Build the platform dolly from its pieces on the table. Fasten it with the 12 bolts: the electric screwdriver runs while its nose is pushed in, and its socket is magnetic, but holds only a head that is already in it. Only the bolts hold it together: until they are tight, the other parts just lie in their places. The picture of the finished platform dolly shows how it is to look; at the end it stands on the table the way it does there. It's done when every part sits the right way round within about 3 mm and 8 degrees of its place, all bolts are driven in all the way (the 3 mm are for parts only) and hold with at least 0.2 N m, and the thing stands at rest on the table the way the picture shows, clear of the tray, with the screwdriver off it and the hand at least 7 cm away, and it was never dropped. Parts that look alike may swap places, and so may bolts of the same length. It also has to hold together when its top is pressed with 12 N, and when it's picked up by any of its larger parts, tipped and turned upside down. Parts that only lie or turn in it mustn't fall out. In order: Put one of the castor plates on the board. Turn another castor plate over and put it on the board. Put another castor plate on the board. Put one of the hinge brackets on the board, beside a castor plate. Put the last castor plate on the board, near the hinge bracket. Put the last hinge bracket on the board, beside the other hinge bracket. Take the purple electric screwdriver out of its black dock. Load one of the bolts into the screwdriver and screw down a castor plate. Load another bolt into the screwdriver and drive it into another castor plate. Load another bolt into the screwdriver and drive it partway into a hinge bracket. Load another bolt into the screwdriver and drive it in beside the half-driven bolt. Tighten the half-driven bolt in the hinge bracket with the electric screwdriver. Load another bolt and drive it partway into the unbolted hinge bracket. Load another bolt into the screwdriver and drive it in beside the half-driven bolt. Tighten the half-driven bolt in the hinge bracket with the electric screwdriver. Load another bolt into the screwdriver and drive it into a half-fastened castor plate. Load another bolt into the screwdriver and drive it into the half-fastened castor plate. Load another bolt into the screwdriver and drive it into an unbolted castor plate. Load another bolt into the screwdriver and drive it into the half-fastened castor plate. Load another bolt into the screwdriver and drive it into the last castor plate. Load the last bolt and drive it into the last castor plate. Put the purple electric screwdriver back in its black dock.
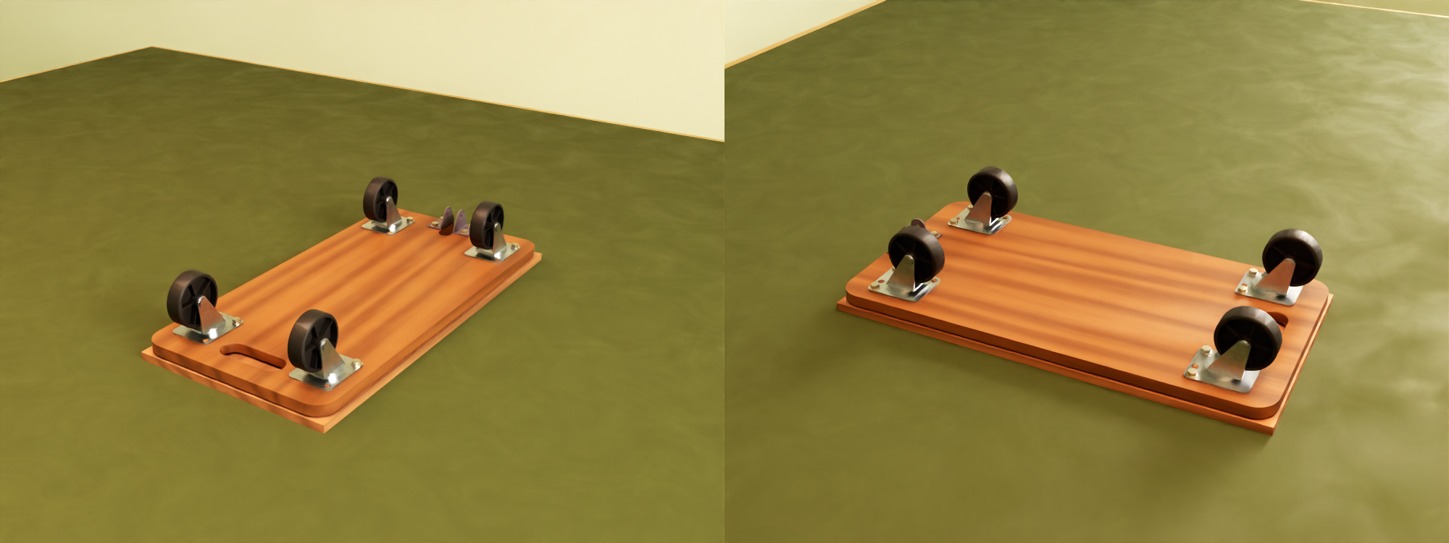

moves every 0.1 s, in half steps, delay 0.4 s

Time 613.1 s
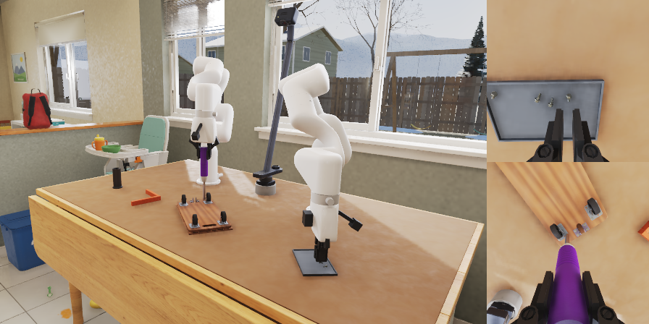C513 R459571600498600499403498525031e462486705 L557616472500600500505500400010e547497560

R499500499
R500502500
hold
hold
hold
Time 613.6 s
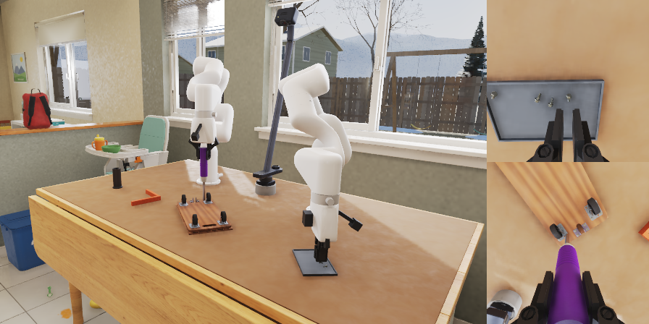C513 R459572600499600499403499525031e462486705 L557616472500600500505500400010e547497560

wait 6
R501502501
R501504501
R500508503
R500510503
hold
R500508503
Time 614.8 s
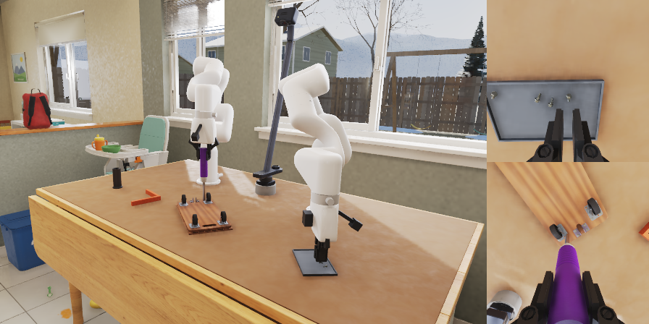C513 R459572600498600499403499525031e462486705 L557616472500600500505500400010e547497560

hold
hold
hold
hold
hold
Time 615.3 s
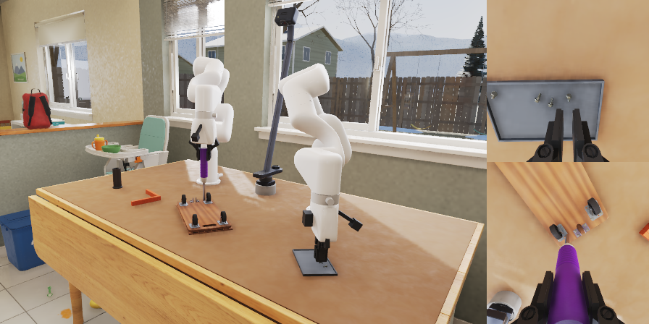C513 R459573600499600499403499525031e462486705 L557616472500600500505500400010e547497560

R500508503
hold
R500510503
hold
hold
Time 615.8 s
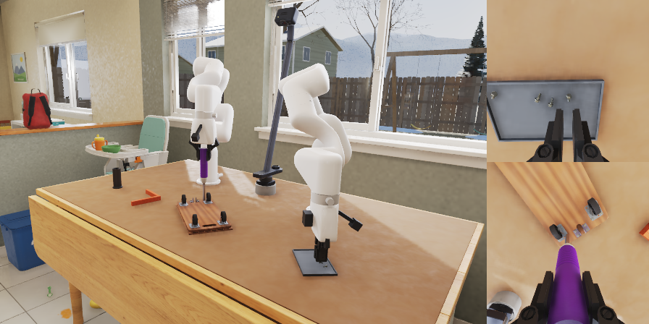C513 R459573600499600499403499525031e462486705 L557616472500600500505500400010e547497560

hold
hold
R500510503 L500508500
L501520501
L500522503
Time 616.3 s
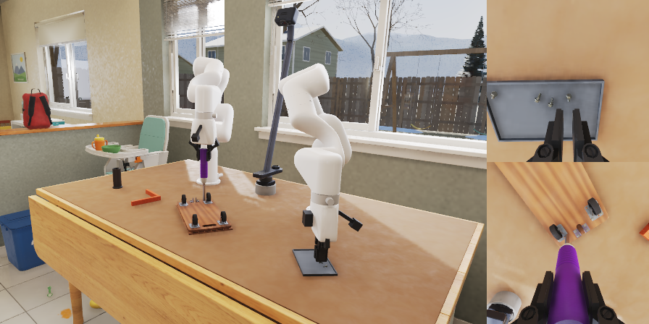C513 R459573600499600499403499525031e462486705 L557616472500600500505500400010e547497560

L500516500
R500510503 L501510499
L500510500
L499506499
L499504499
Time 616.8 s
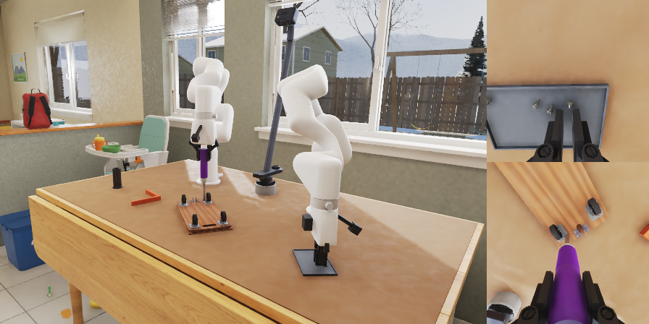C513 R459573600498600499403499525031e462486705 L557619472500600500505500400010e546499559

L499504499
R500510503 L500506500
L500504500
L500504500500500500497
L500504500500500500508
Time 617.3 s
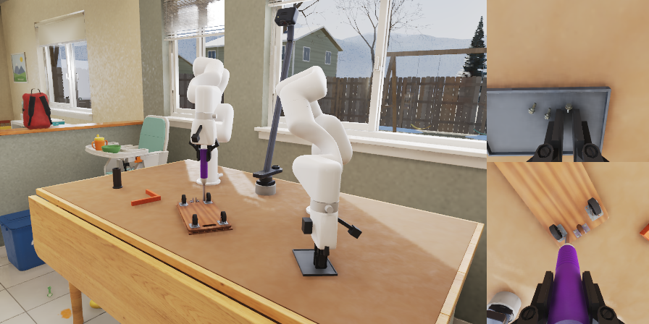C513 R459574600498600499403499525031e462486705 L556621472500600500505500400010e545500558

R500510503
hold
hold
R499510504
hold
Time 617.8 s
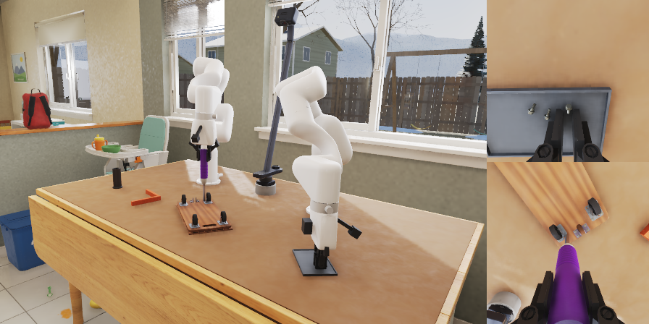C513 R459574600498600499403499525031e462486705 L556621472500600500505500400008e545500558

hold
hold
R500510503
hold
hold
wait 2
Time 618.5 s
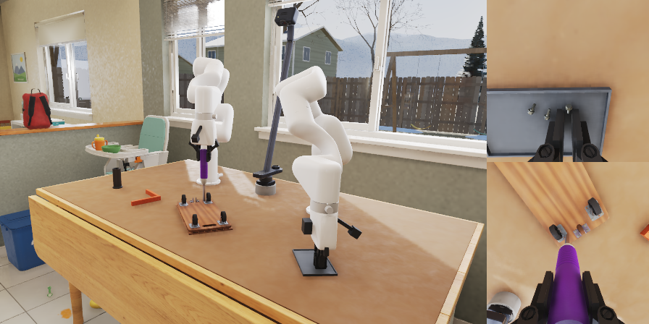C513 R459574600499600499403499525031e462486705 L556621472500600500505500400008e545500558

L500504500500500500495
hold
hold
L500498500
L499504501
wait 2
L501500501
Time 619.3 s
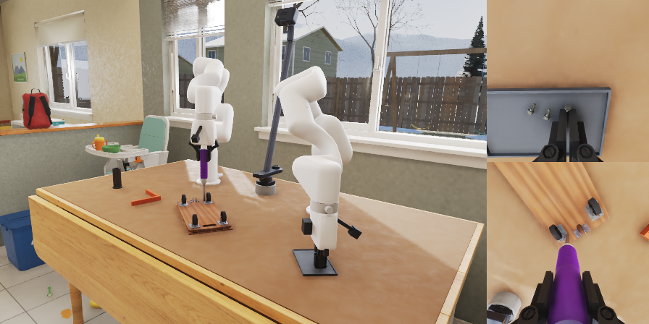C513 R459574600499600499403499525031e462486705 L556621472500600500505500400002e545500558

L500494500
L500488500e512492505
L499486499
L501492501
hold
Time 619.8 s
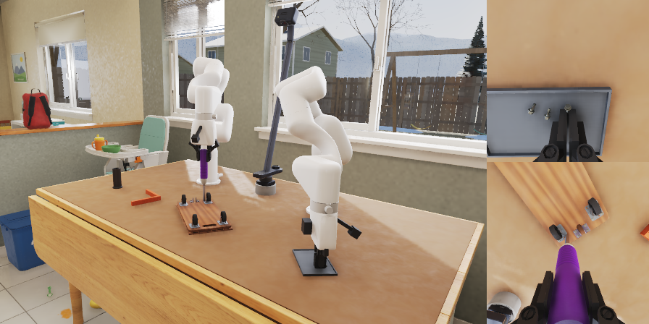C513 R459574600499600499403499525031e462486705 L556621473500600500505500400002e545500558

hold
hold
hold
hold
hold
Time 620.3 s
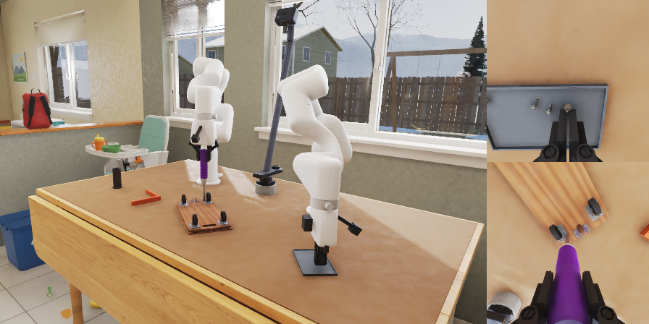C513 R459574600499600499403499525031e462486705 L556619472500600500505500400002e546499559

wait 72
L500498500
R494506503500500497500 L501484499
R486500504500500494500 L500464497
R472502507498500490500 L499448499500504500500
R460506512496500486500 L496440504500508497500
R453508514495502482500 L492424509500516497500e542466540
R450508514496502480500 L484408512501526496500
R450512514496502480500 L485398513500530494500e576462547
R451514512496500480500 L485400516501534493500
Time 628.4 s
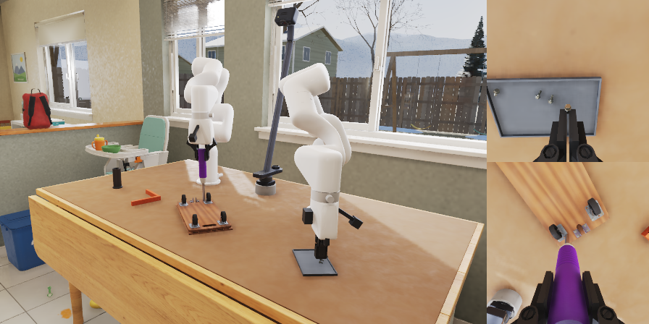C513 R455573601506600497403507524031e461486706 L556611472500600500503500400002e550495564

R457516512496500483500 L496408513501530493500e560480535
R461516510496502486500 L492420515501528493500
R464516510496500486500 L488416519500528494500
R464520510496500486500 L490400518500530494500
R469516510496502486500 L488390519500534494500
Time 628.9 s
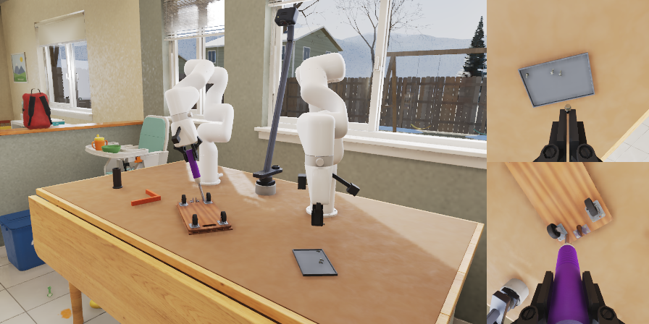C513 R443576604531595491408532523031e458486705 L553585475504600497478498402002e568486576

R482506505498502490500 L488388522498540493500
R493490502498500496500 L489394527498544493500e480510546
R499478499 L485396532497550492500
R496466499 L479400532495556493500
R496452502501500499500 L478416534493560493500
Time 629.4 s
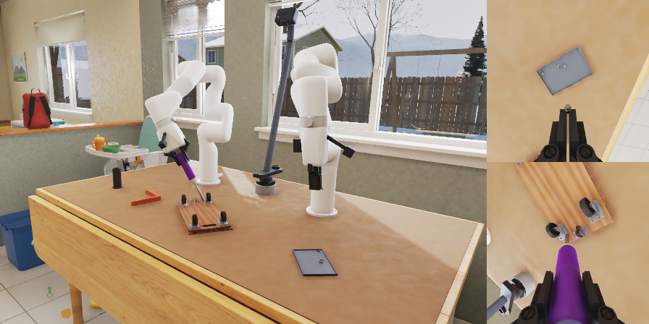C513 R435579606548587486416550522031e455485700 L550560480509599494451499413002e560488591

R493436499 L479436535493564493500
R496428486500500497500 L475466534491566495500e506514556
R510434468 L477486531490566496500
R535456440498498496500 L473498532489566498500
R553480421498498493500 L477498531487564499500
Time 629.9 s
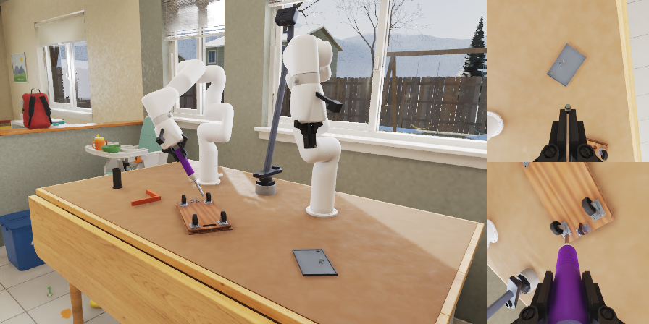C513 R434571607548586486416550522031e456485703 L546535489510598483414499448002e559490605

R561492415498500493500 L479502532489564501500
R558494415497502494500 L479500532490564502500e533514544
R558494415497500494500 L476500532489564503500
R558496415498500493500 L473500535490564505500
R560494414497502494500 L478512536492564506500
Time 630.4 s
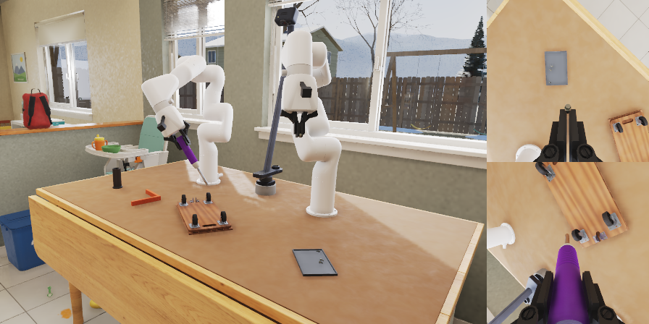C513 R442559592552585487418553521031e454484694 L539532498498595470400500509002e565495620

R561496412497502494500 L481534536490566508500
R558494409497500494500 L478562536492566509500e553510519
R554500411498500493500 L476584538495562509500
R552508410498500493500 L479596535496556510500
R551518417497502494500 L482598529496550510500
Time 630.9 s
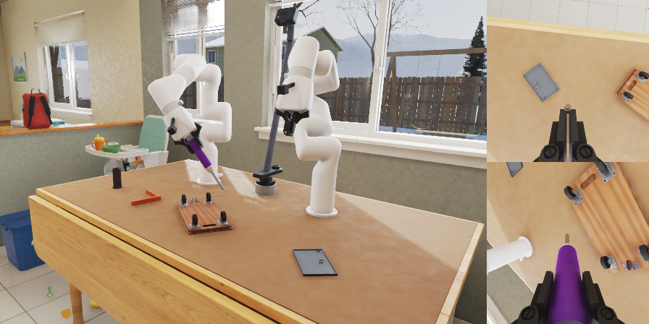C513 R458558569555582485421557521031e451485677 L533534507475592469423501564002e578498628

R549520423497502494500 L483608528498544509500e531486474
R541514440497500494500 L483604525496538507500
R526508456 L484606523497536506500
R517502472 L485606522499536507500
R509496484 L487602520499534507500
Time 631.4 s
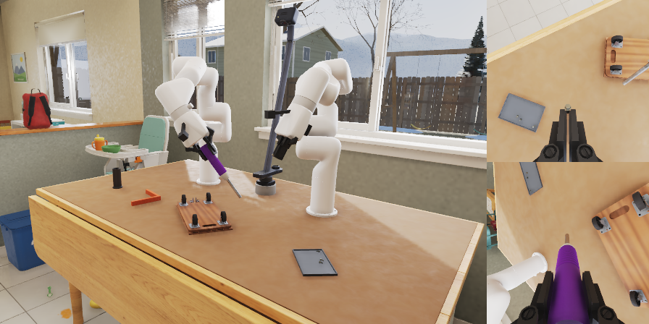C513 R473561546559579485423561520031e451491657 L527558516454587484467500594002e590496626

R507494490 L487604523500534506500
R508496491 L487600520500532506500
R507496493 L487592518500530506500
R504496496 L485570513500526506500
R500496497 L482540508499518504500
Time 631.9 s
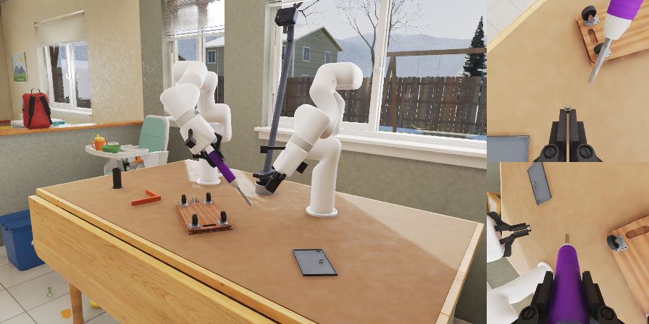C513 R479563537560578484424563519031e451495651 L523587522446584500501500600002e592488606

L480508507499510501500
L482488505
L489484501
hold
hold
